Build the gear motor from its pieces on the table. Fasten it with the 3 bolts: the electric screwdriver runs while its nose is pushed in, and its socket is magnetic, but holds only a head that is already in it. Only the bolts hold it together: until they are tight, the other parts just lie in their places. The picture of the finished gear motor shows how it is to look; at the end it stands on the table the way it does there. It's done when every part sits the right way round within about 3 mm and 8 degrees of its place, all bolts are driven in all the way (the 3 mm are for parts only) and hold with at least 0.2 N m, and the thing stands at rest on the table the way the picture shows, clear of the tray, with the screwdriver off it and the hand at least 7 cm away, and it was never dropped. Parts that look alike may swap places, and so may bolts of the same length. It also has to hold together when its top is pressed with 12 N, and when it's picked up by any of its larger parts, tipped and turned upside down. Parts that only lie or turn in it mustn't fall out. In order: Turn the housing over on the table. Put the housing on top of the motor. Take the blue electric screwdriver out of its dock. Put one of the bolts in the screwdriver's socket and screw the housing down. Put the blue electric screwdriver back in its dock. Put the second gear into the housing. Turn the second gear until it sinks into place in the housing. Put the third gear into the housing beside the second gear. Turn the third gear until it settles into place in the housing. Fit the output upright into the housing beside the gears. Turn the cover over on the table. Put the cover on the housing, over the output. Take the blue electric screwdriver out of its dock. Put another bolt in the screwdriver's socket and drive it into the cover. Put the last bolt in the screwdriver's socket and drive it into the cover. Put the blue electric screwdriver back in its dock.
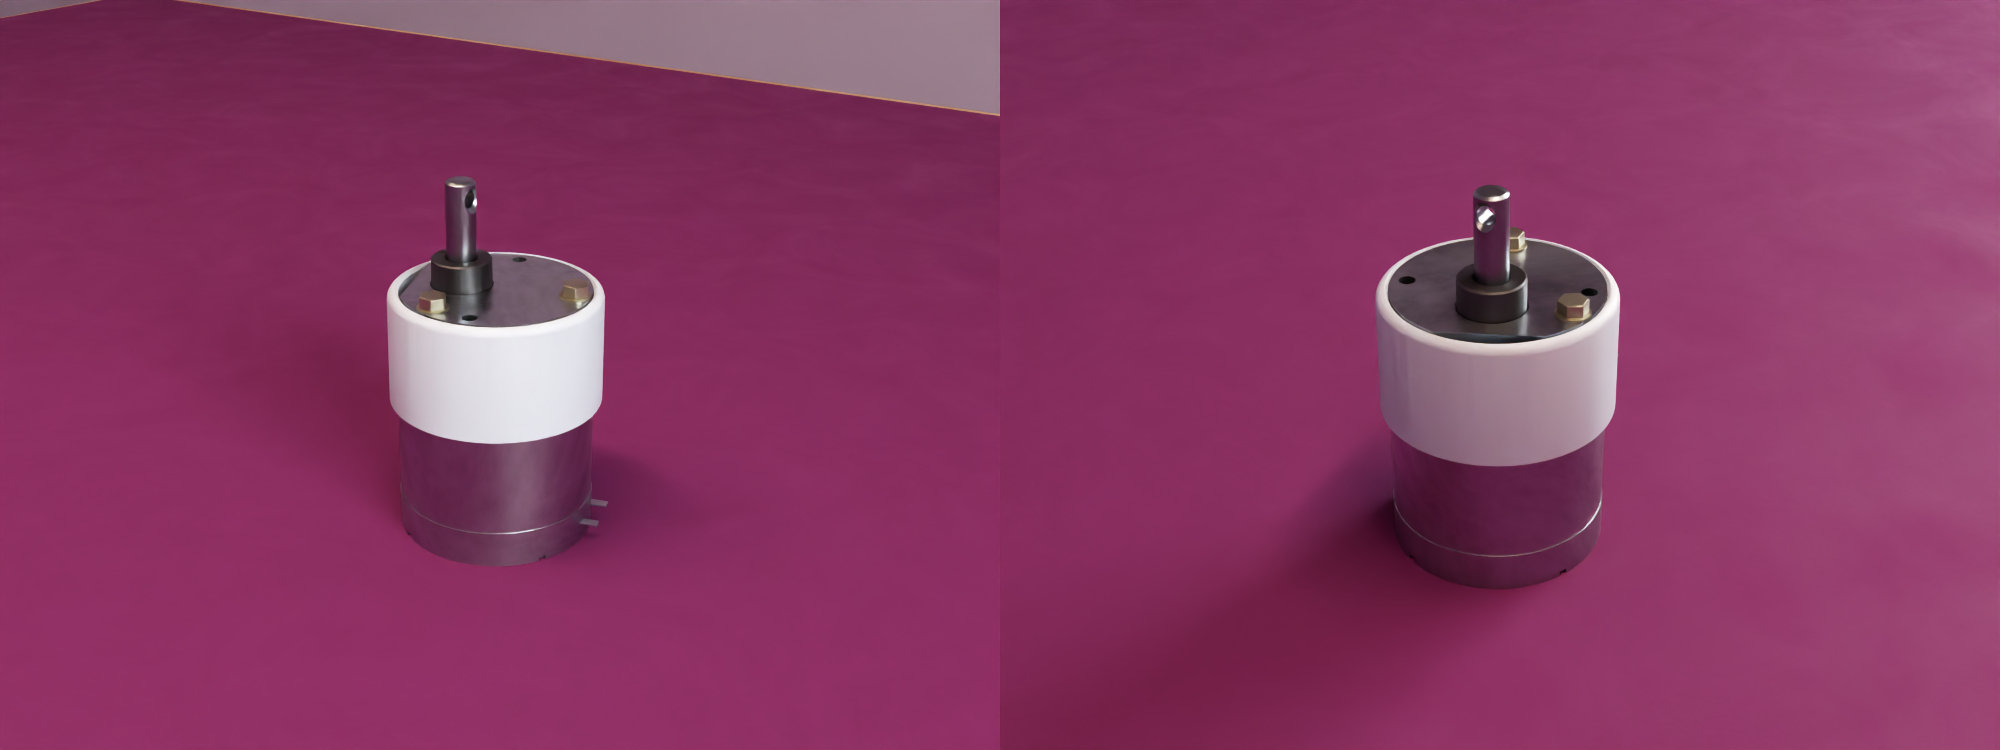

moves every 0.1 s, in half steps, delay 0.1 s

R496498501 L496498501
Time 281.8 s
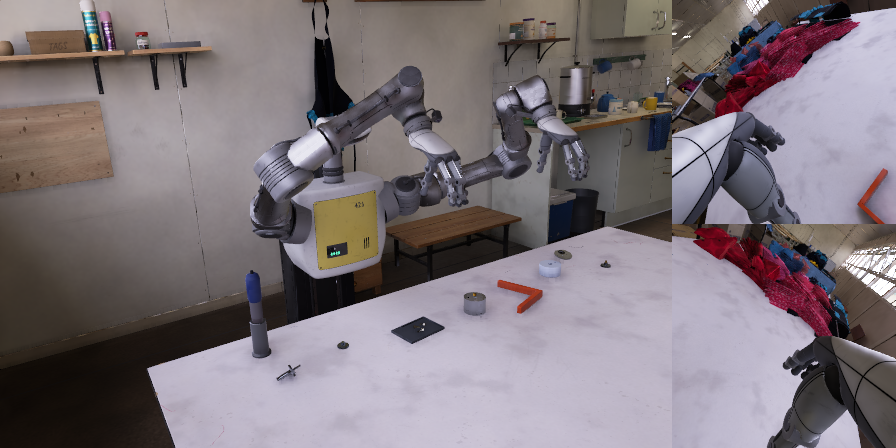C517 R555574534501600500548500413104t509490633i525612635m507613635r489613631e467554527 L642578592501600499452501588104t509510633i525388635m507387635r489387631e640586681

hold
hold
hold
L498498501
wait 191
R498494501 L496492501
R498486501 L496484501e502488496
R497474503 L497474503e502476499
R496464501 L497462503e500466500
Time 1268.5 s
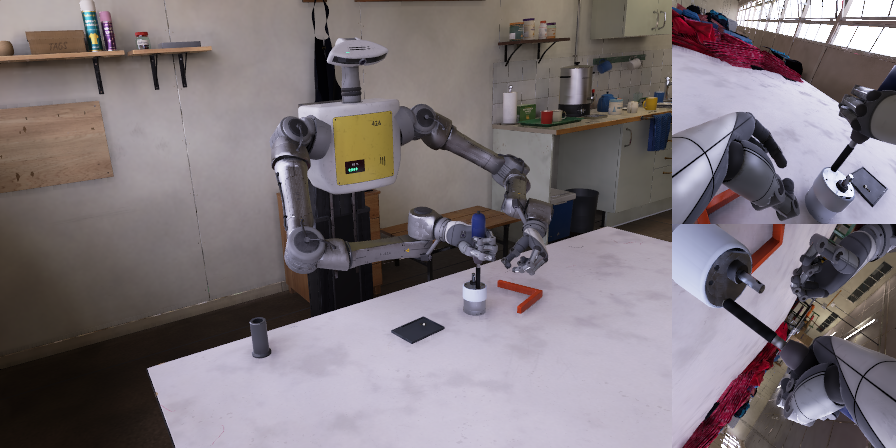C517 R586619547514510402598511515000t523564615i522542572m506541572r490535569e470617577 L610641581423558472466501594006t517466622i519433624m507453580r489456571e648602706

R497488503
R498486501
R498478501
R498472501
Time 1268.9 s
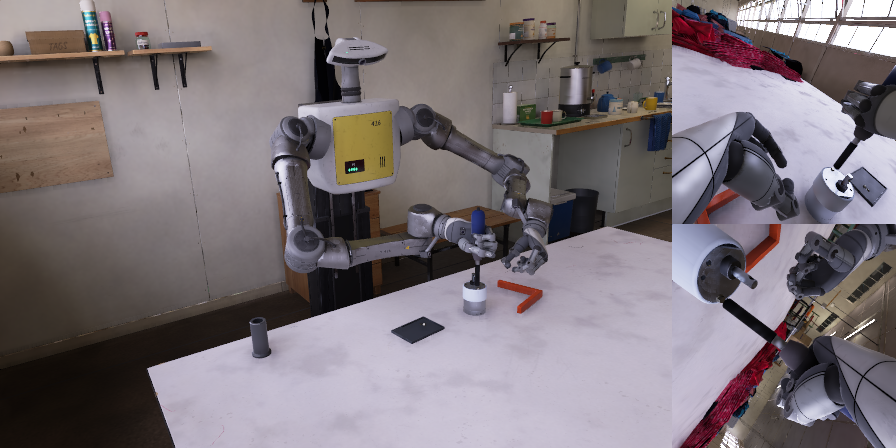C517 R586617547514510402598511515000t523564615i522542572m506541572r490535569e470616576 L610641581423558472466501594006t517466622i519433624m507453580r489456571e648602706

R497474500
R497482500
R497490500
hold
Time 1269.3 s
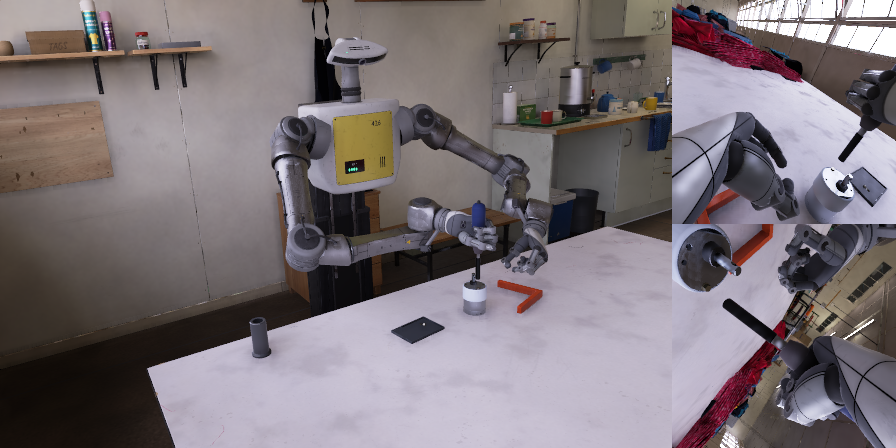C517 R586612547514510402598511515000t523564615i522542572m506541572r490535569e471614575 L610641581423558472466501594006t517466622i519433624m507453580r489456571e648602706

Rm499508489
hold
Ri500504488
hold
hold
hold
hold
Rm500508489
hold
hold
hold
hold
Ri500505489
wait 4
Rm501508490
hold
hold
Rr498511488
Ri501505489
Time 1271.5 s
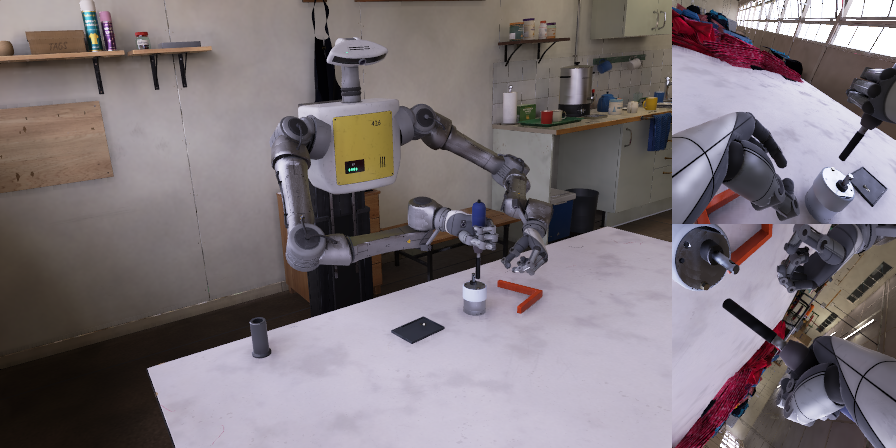C517 R586612547514510402598511515000t522564616i522542572m506541572r490535569e471614575 L610641581423558472466501594006t517466622i519433624m507453580r489456571e648602706

hold
Rm500508490
hold
hold
Rr499512489
hold
hold
Rm499508490
hold
hold
hold
Ri500505489
hold
hold
hold
Rm500508490
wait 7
Rm501508490
hold
hold
hold
hold
Rm500508490
hold
hold
hold
hold
Ri501505490
hold
Rm499508490
hold
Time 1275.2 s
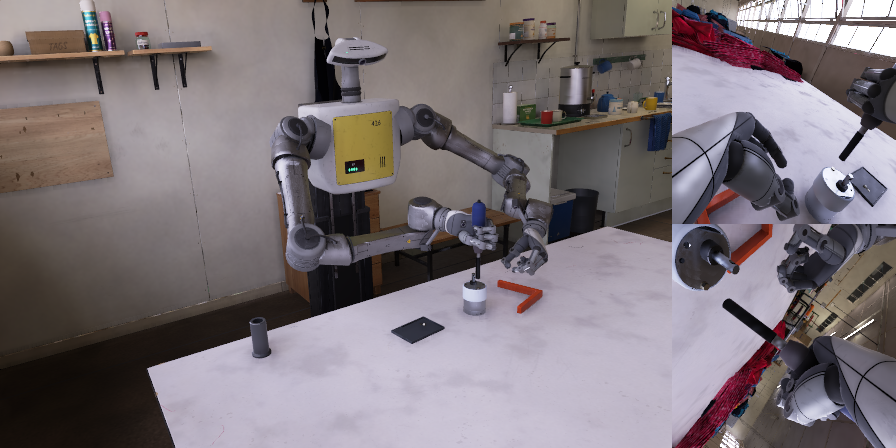C517 R586612547514510402598511515000t523564615i522542572m506541572r490534569e471614575 L610641581423558472466501594006t517466622i519433624m507453580r489456571e648602706

hold
Rr498512490
hold
hold
Rr499512489
Ri500505489
Rm500508490
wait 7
Rm501508489
hold
hold
hold
Rr499511488
hold
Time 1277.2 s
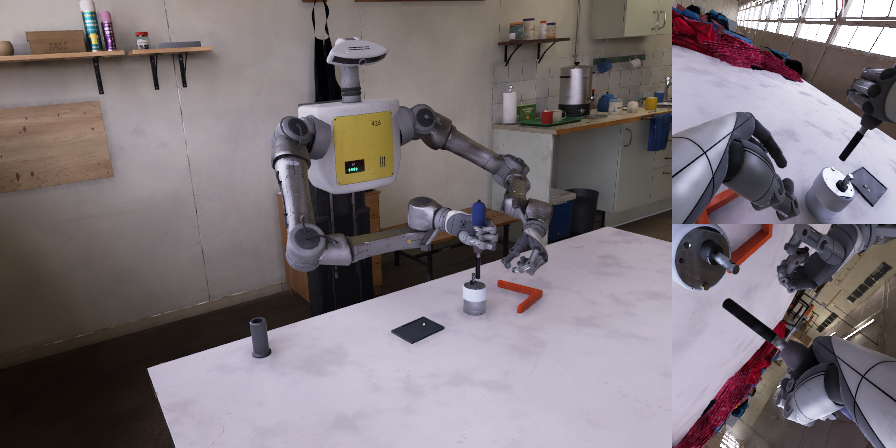C517 R586612547514510402598511515000t522564616i522542572m506541572r490535569e471614575 L610641581423558472466501594006t517466622i519433624m507453580r489456571e648602706

hold
Rm500508490
Rr498512489
hold
hold
Rm499508490
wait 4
Rm500508490
Rr499512489
hold
R487496497e492492493
R477494490
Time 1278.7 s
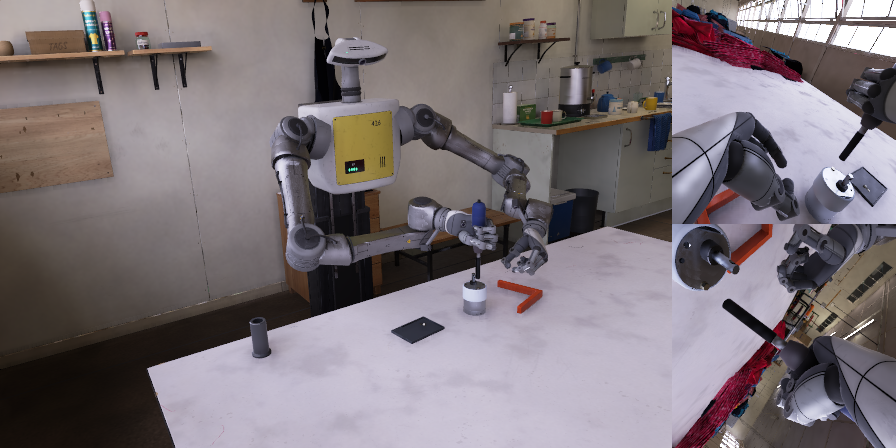C517 R586612547514510402598511515000t522564616i522542572m506541572r490535569e471614575 L610641581423558472466501594006t517466622i519433624m507453580r489456571e648602706

R457494478502504499500
R440494466502506499500
R422492457501506502500e432486485
R414488454501508502500
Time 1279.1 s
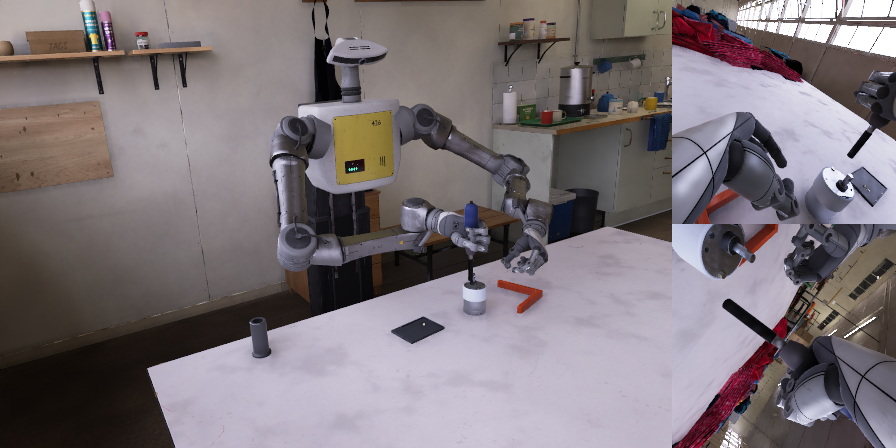C517 R579611543512510401599511513000t522564616i522542572m506541572r490535569e464613573 L610641581423557472466501594006t517466622i519433624m507453580r489456571e648602706

R409486450500508500500m501508490e419476488
R406486444500508500500
R404484444500510500500
R402484445500510500500e416468498
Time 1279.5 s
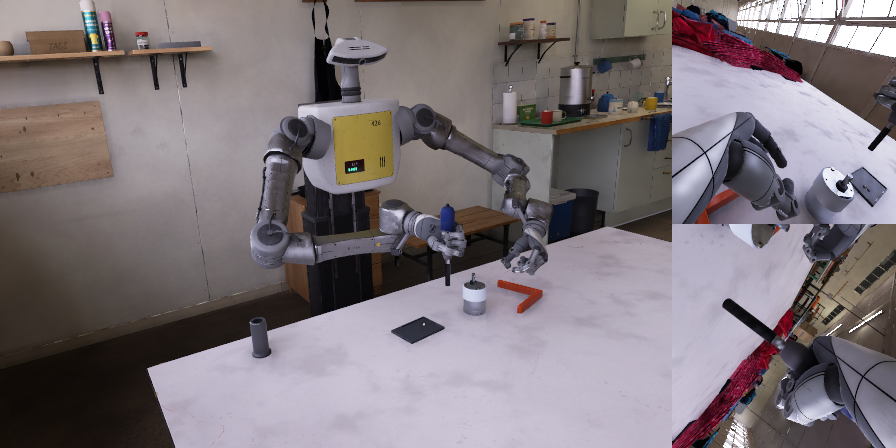C517 R560609532508510401599511509000t522564615i522542572m506541572r490535569e447608571 L610641581423558471466501594006t517466622i519433624m507453580r489456571e648602706

R405484446500508500500m500508490
R406486444500508500500
R406488444500510500500i501505490e425462509
R405492446500510500500
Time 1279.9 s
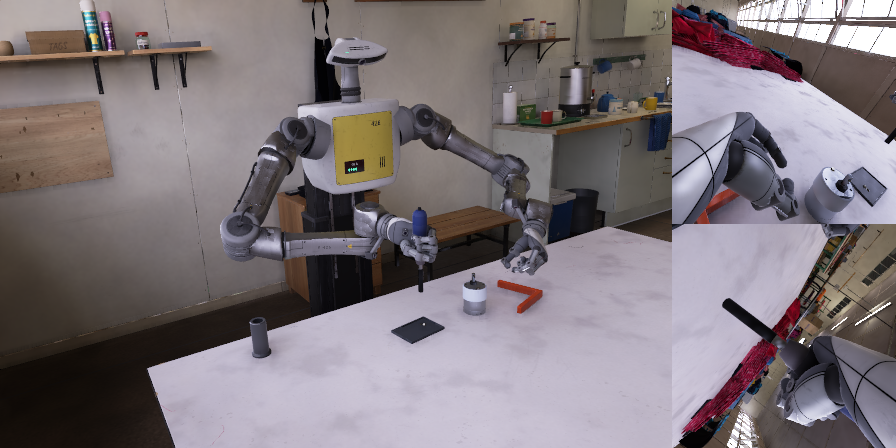C517 R541607520502509400599511503000t522564615i522542572m506541572r490535569e429602572 L610641581423558472466501594006t517466622i519433624m507453580r489456571e648602706

R405492448500508500500
R406492453501508502500e431460517
R414490456501508502500
R427490461500508500500m499508490
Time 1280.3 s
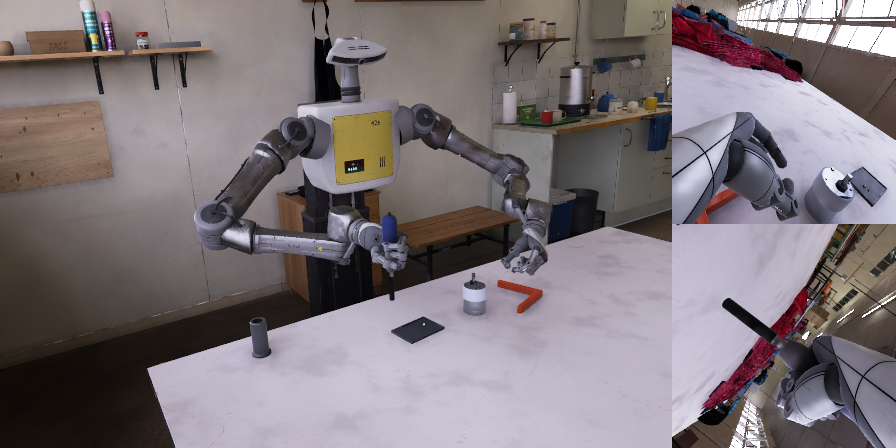C517 R521605509496509400599512497000t523564615i522542572m506541572r490535569e413594575 L610641581423558472466501594006t517466622i519433624m507453580r489456571e648602706

R447492473500506500500
R466496484i500505490e482484507
R482496494
hold
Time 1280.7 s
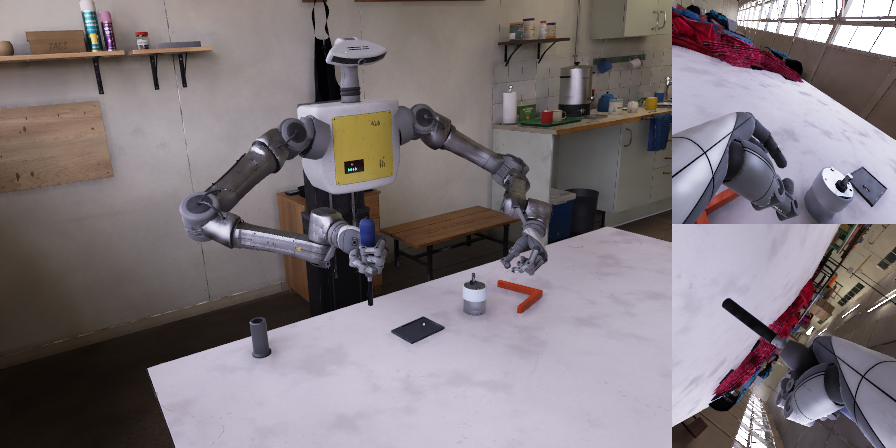C517 R509604502492509401599512493000t523564615i522542572m506541572r490535569e405589578 L610641581423558472466501594006t517466622i519433624m507453580r489456571e648602706

hold
Rm500508490
hold
B500498500
B500488500
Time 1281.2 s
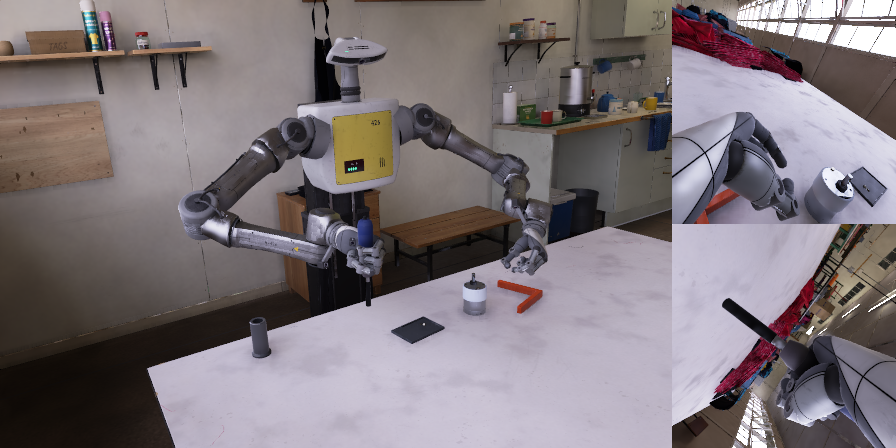C517 R509604502492509401599512493000t523564615i522542572m506541572r490535569e405588578 L610641581423558472466501594006t517466622i519433624m507453580r489456571e648602706

B501474500
B501464501
B501466501
B500480500
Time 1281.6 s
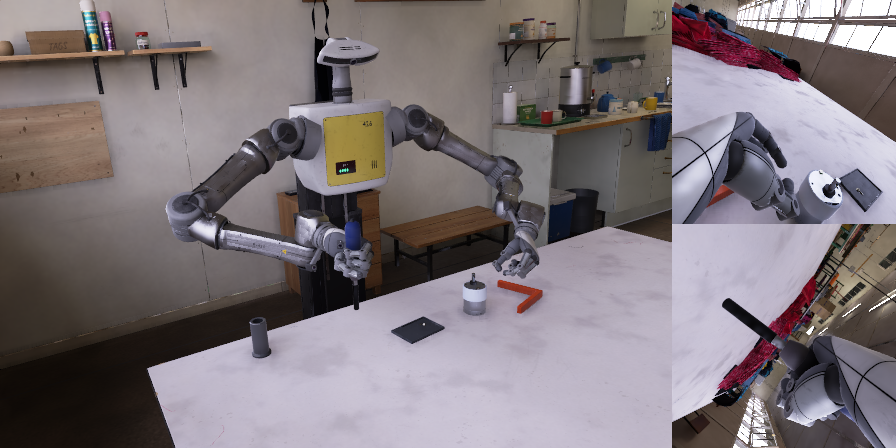C517 R499604497492509401599512493000t523564615i522542572m506541572r490535569e397588574 L600641576423558471465501594006t517466622i519433624m507453580r489456571e640602702

hold
hold
hold
hold
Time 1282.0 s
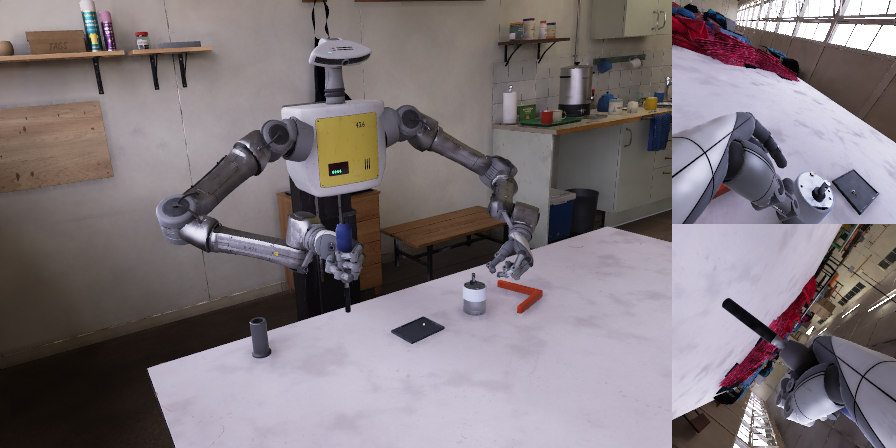C517 R498604496493508401599512494000t523564615i522542572m506541572r490535569e393588571 L598641575423557471465501594006t517466622i519433624m507453580r489456571e636601700

hold
hold
hold
hold
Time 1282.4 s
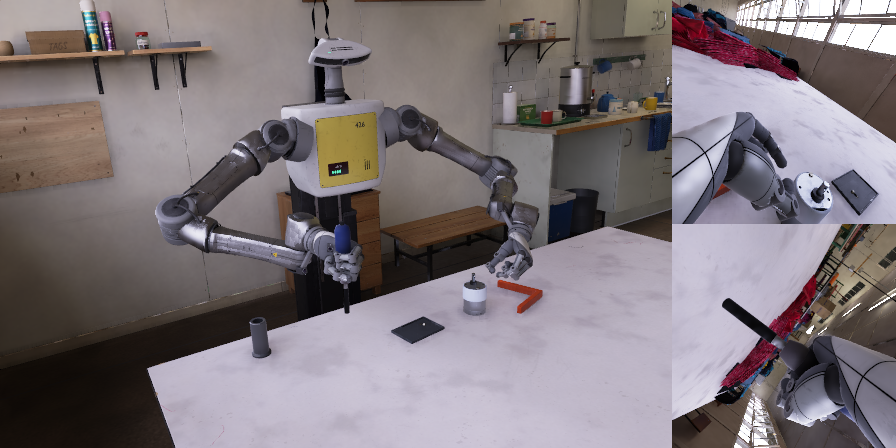C517 R496604495492509401599512493000t523564615i522542572m506541572r490535569e393588572 L597641574424558472466501594006t517466622i519433624m507453580r489456571e636602700

R503496503
hold
hold
hold
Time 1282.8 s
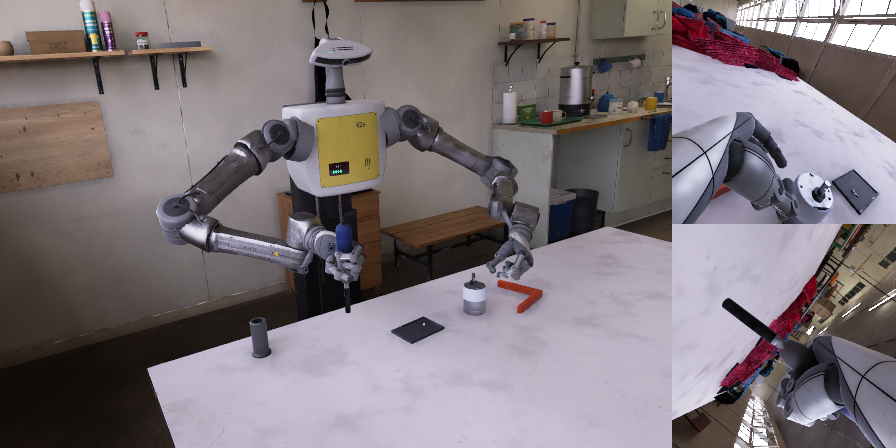C517 R497604495492509401599512493000t523564615i522542572m506541572r490535569e393588571 L598641574423558471465501594006t517466622i519433624m507453580r489456571e636602700

hold
hold
hold
Rm501508490
hold
hold
Rm500508490
hold
hold
hold
hold
hold
hold
Rm499508490
hold
hold
hold
hold
Rm500508490
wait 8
Ri501505489
hold
hold
Rr498512490 L497494500500506497500
L493488498501514494500
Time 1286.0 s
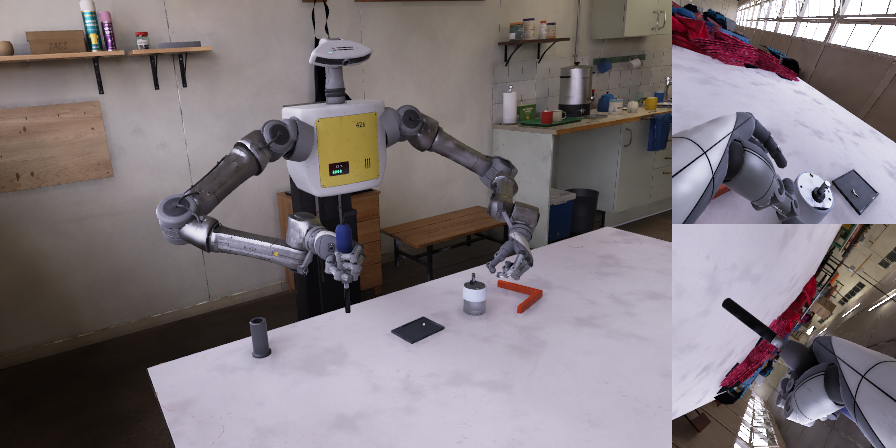C517 R497604495492509401599512493000t523564615i522542572m506541572r490535569e393588571 L597641574423558472466501594006t517466622i519433624m507453580r489456571e636602700

L488480494502526486500
L482472491502542480500
L473466486502556473500
L466464484499566467500
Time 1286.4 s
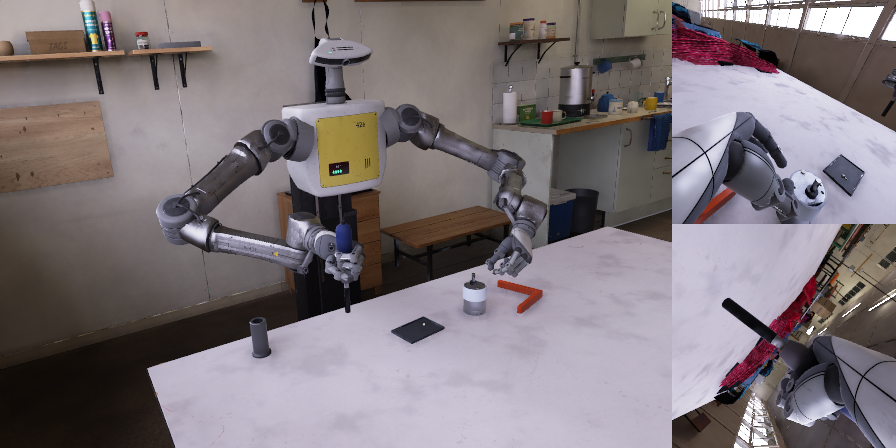C517 R497604495492509401599512493000t523564615i522542572m506541572r490535569e393588571 L595638573426566489488502599006t517466622i519433624m507453580r489456571e640595692

L458472483497572464500
Ri500505489r499512489 L453478484492574465500
L448486483488574469500
R498496504 L446492484483574473500i500501500
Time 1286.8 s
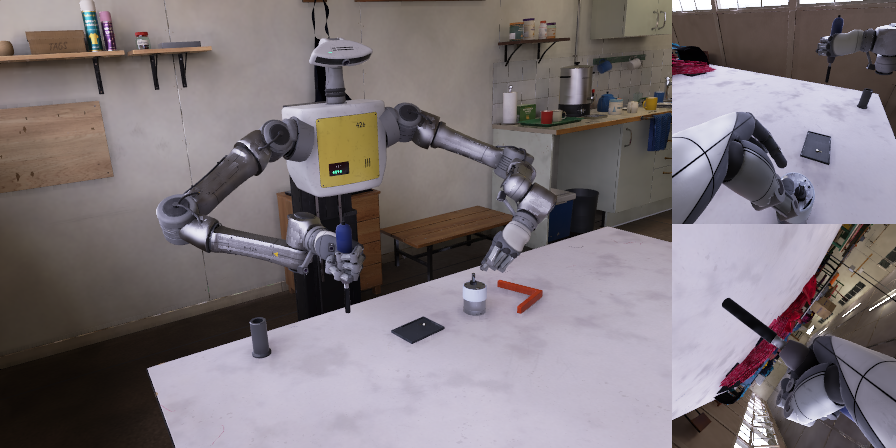C517 R497604495492509401599512493000t523564615i522542572m506541572r490535569e393588571 L587634571446582519538503593006t517466622i519433624m507453580r489456571e640588672

L445494485480572475500t500499500i500502499
L446494487477572478500t500496499i500505498m500500498r500500498
L443494487475572479500t500500501i499500500m500500499r500500499
L443496487475572482500i500500501m500500501r500500501
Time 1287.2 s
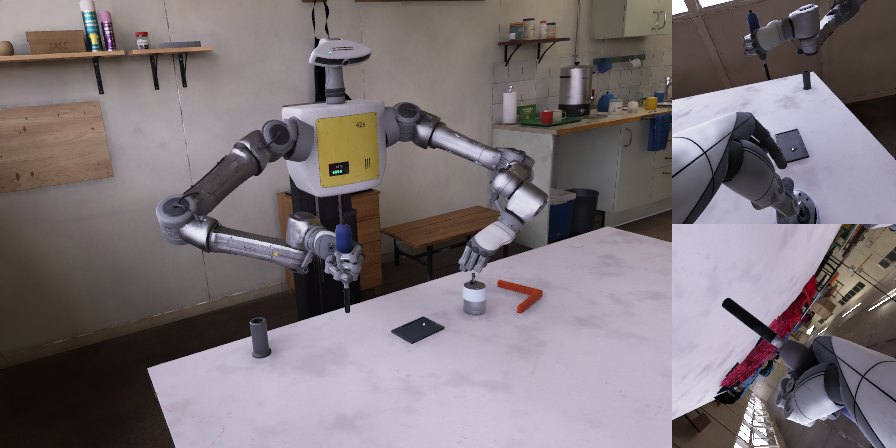C517 R496604496492509401599512493000t522564615i522542572m506541572r490535569e393588572 L577634568474593526579505561003t517464622i519435623m507453579r489456570e634587654

L444498488480572485500t500501501
L447496489486572488500r500500501
L447496489491572495500
L449496487496572498500
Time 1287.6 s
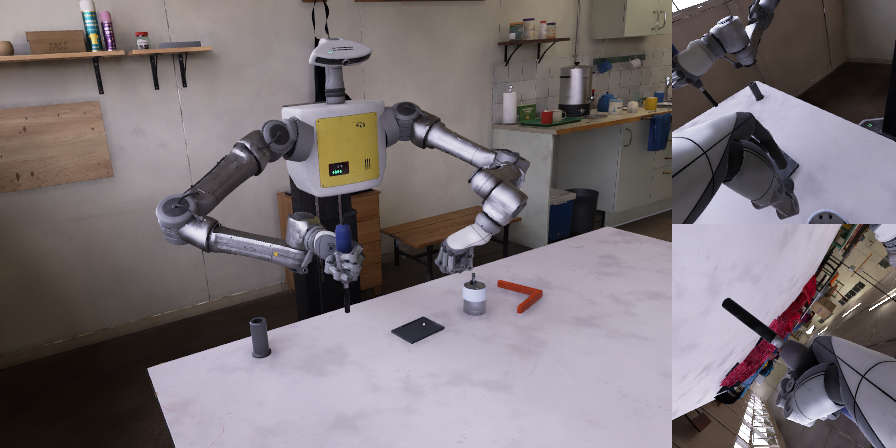C517 R496604495492509401599512493000t522564615i522542572m506541572r490535569e393588572 L567634565496598521599501513005t517465623i519434624m507453580r489457572e624585637

Rm501508490r498511488 L450498486499572498500e419474411
L449498487499572498500
L450500489499572498500
Rm500508490 L451500490500572500500t500499500e401470428
